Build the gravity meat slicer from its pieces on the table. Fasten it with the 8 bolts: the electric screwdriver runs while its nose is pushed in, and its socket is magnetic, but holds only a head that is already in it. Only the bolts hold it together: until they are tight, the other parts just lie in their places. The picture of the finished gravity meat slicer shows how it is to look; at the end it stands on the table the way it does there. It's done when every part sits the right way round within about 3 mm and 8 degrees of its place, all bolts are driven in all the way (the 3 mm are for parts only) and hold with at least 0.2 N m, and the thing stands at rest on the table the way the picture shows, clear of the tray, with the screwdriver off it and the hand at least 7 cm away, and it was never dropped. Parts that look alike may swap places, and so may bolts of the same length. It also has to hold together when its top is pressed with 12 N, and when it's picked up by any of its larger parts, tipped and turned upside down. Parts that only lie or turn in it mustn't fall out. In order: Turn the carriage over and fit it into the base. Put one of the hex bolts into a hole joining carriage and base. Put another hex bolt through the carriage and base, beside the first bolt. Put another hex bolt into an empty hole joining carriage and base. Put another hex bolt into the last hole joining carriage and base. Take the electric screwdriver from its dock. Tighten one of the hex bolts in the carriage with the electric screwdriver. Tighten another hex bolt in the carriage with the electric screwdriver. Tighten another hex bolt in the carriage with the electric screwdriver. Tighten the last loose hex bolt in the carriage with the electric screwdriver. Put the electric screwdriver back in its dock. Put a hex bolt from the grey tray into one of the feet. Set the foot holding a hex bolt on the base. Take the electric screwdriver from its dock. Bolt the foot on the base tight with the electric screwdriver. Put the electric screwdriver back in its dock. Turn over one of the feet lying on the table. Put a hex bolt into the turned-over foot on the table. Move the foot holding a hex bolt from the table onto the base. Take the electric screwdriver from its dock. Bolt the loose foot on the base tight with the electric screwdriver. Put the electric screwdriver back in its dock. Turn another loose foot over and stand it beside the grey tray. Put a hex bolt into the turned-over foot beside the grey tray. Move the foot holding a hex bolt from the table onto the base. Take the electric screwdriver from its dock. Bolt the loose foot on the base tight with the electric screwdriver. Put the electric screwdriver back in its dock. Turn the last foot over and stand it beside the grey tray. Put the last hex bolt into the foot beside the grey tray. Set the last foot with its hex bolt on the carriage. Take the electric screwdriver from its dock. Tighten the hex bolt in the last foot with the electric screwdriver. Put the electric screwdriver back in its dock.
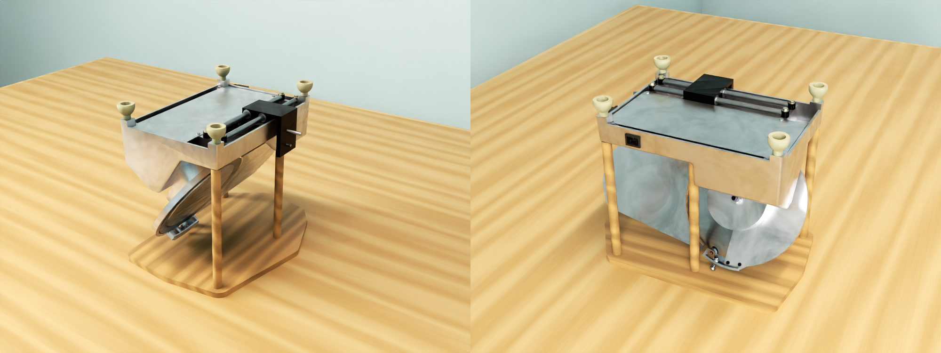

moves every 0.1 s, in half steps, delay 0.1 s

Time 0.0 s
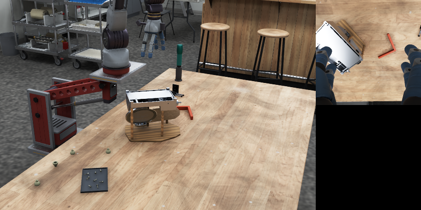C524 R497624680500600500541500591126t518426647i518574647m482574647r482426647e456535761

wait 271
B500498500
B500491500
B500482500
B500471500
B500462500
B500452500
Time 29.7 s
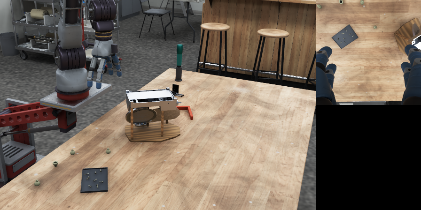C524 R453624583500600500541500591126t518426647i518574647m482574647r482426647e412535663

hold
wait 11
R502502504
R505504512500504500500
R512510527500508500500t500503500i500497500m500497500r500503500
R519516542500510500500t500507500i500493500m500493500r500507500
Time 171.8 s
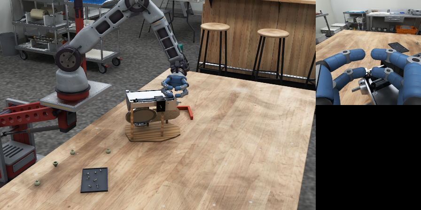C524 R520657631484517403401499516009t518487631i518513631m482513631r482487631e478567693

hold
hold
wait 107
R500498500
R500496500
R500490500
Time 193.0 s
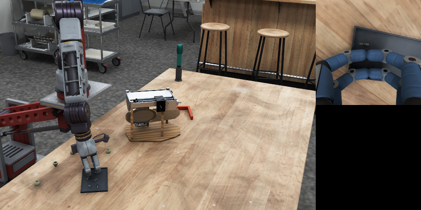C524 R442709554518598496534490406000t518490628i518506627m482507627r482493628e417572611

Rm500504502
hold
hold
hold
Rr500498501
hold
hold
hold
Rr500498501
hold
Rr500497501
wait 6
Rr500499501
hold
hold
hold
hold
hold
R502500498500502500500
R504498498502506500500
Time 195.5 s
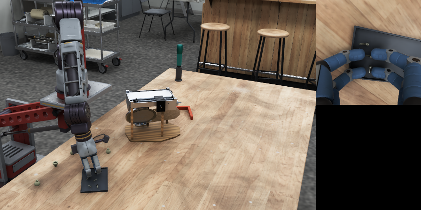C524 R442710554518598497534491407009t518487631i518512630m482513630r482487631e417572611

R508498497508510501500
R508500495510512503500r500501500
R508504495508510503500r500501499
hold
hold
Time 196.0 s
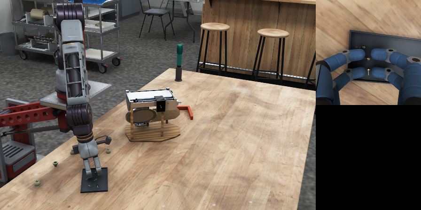C524 R444710553516599501527496404009t518487631i518512630m482513630r482487631e419574609

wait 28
Rt500501500i500499500r500501500
Rt500504500i500496500m500496500r500504500
Rt500505500i500495500m500495500r500505500
Rt500505500i500495500r500505500
Rt500504500i500495500m500495500r500505500
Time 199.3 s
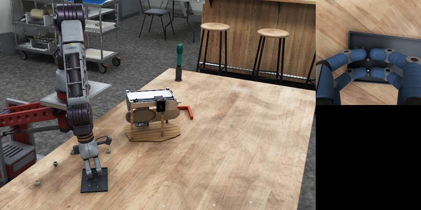C524 R444710553516599501527496404001t518491631i518509631m482510631r482491631e419574609

Rt500504500i500496500m500500501r500500499
Rt500500499i500498498m500497498r500503498
Rt500502497i500495496m500494496r500506496
Rm500494496
Ri500495497m500493496r500507496
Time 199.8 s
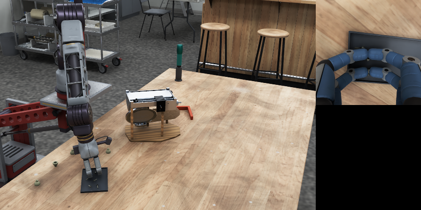C524 R444710553516599501527496404000t518493630i518506630m482509631r482491631e419574610

Rt500503498i500494497r500508496
Ri500494496m500491495r500509495
Rt500504497i500493495m500491494
Ri500493495m500490494r500510494
Ri500492496r500511494
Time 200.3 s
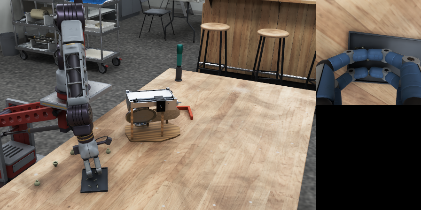C524 R444710553516599501527496404000t518494629i518505629m482509631r482491631e419574609

R500494500
R500488502
R500478502m500489493
R500474500t500505497
R500476500
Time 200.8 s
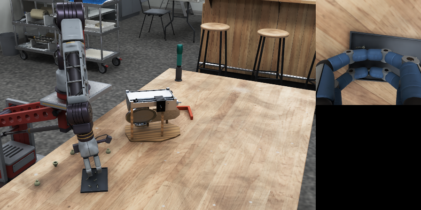C524 R444707553516599501527496404000t518493629i518505629m482509631r482491631e418572611

R500484500
R500490500
hold
R500500500
hold
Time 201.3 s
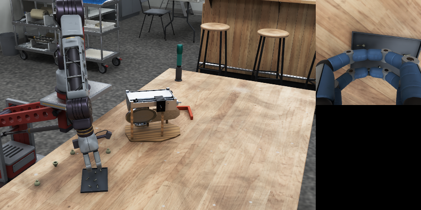C524 R444704553516599501527496404000t518493629i518505629m482509631r482491631e418570612

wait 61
R500498502
R502496502500496500500
R506490504500490500500
R509484509502484500500
R513476513502476500500
R517472517502468498500
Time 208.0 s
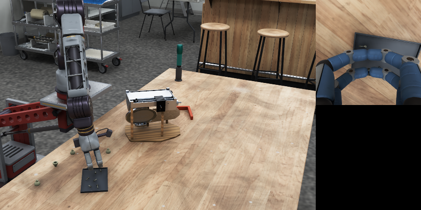C524 R445701554516599503534497406000t518493629i518505629m482509631r482491631e418569614

R518466522500464498500i500493495
R520466524502462498500
R522468522502462498500
R523468520502462496500
R522466522502462496500
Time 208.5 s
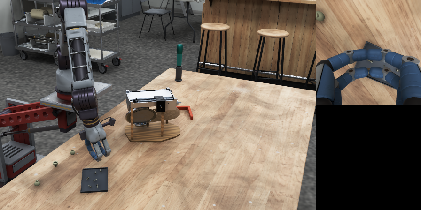C524 R450693560516598509562497422000t518493629i518505629m482509631r482491631e420564619

R520466522504460498500
R520464522504460498500
R521464520504462498500
R521466520506462496500
R521466520506462496500
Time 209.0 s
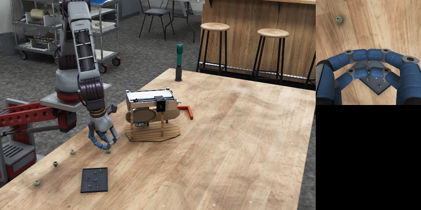C524 R455685565514598516583497444000t518493629i518505629m482509631r482491631e422561622

R521466520506462498500
R522466522506462498500
R520468522506460498500
R520466522508460499500
R522464522508462499500
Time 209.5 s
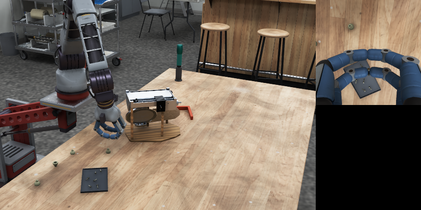C524 R460676571509596525597498475000t518493629i518505629m482509631r482492631e425559625

R522464524508462501500
R520464522508462501500
R520466522510462501500
R521466520510462501500
R522468522510460503500
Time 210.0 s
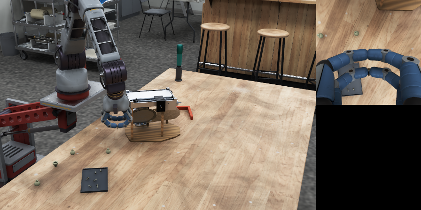C524 R465666577498594534599498512000t518493629i518505629m482509631r482492631e430559628

R520468522510460503500
R522466524510462503500
R522466522510462505500
R524468522510462505500
R524468522509462507500
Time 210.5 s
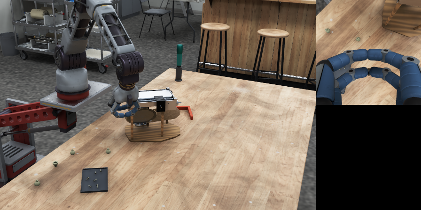C524 R470659583484591537591499541000t518493629i518505629m482509631r482492631e435559631

R524466522509462507500
R524468524509462507500
R522470524509462509500
R524474524509462509500
R526480526509462511500
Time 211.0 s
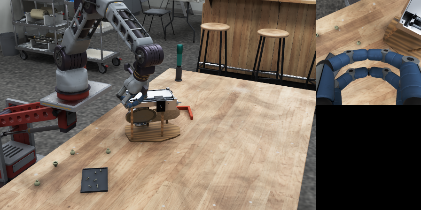C524 R475650588466587536572499569000t518493629i518505629m482509631r482492631e442560634

R526484528507464511500
R528490530507464511500
R528496530505464510500
R532502531505464512500
R534504533505464514500
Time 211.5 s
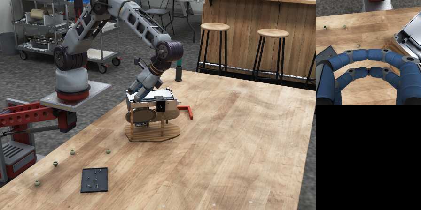C524 R482646596447580526544500590000t518493629i518505629m482509631r482492631e453562641

R533506535505462514500
R533504537505462514500
R533504537503464514500
R531504535501464514500
R529502534501464514500
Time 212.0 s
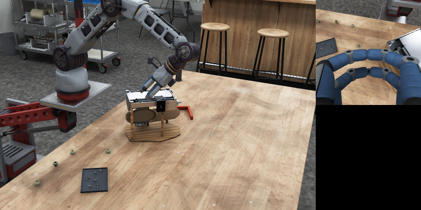C524 R490647604431572509513500599000t518493629i518505629m482509631r482492631e462565649

R529504536501464516500
R529506538499464516500
R529504538497462516500
R531502535497462516500
R531504535497464518500
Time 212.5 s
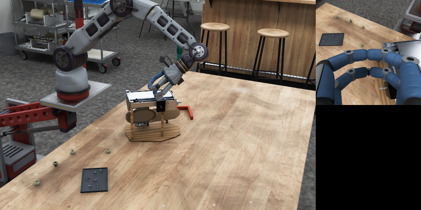C524 R497648613423562484480501598000t518493629i518505629m482509631r482492631e470566660

R529504536495464516500
R529504536493464515500
R527502536493464515500
R527504534491464515500
R525502536491464515500
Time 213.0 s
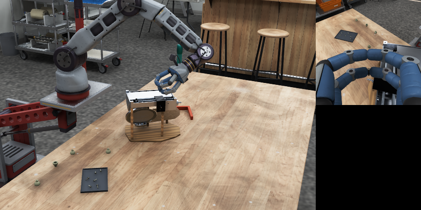C524 R504648620424550459453500588000t518493629i518505629m482509631r482492631e474567669

R525504534489466515500
R525504534489466513500
R525504534487466513500
R525502534487464513500
R526506532485464513500
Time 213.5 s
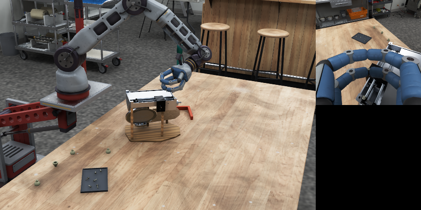C524 R511649629436534431427501568000t518493629i518505629m482509631r482492631e478568683

R526504532485466511500
R524506528485470509500
R518504524487474507500
R513504517490478505500
R509502513494486506500
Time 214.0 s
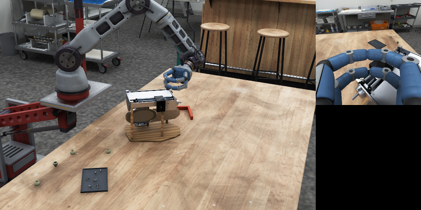C524 R517649635455520413411501546000t518493629i518505629m482509631r482492631e479569692

R505500508496492504500
hold
hold
hold
hold
hold
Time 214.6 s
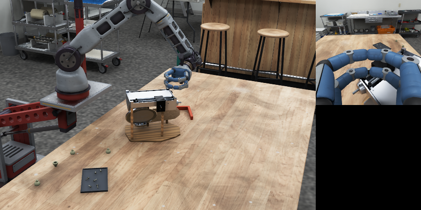C524 R518649637460517410409500541000t518493629i518505629m482509631r482492631e479569693

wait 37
R500504500
R500510500
R500518502
R500522502
R500522502
R500516500
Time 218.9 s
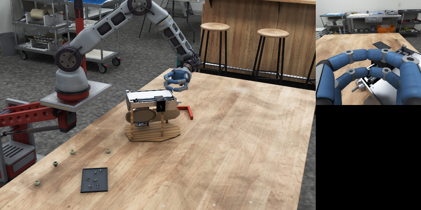C524 R518652637460517410409500541000t518493629i518505629m482509631r482492631e481571693

R500510500
R500506500
hold
hold
hold
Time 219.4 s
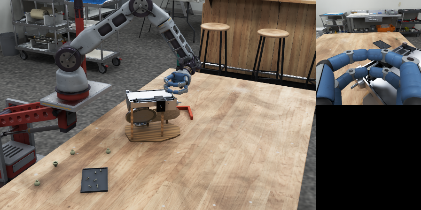C524 R518655637460517410409500541000t518493629i518505629m482509631r482492631e482573693

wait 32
R500504500
R500506500
R500508500
R500508500
hold
hold
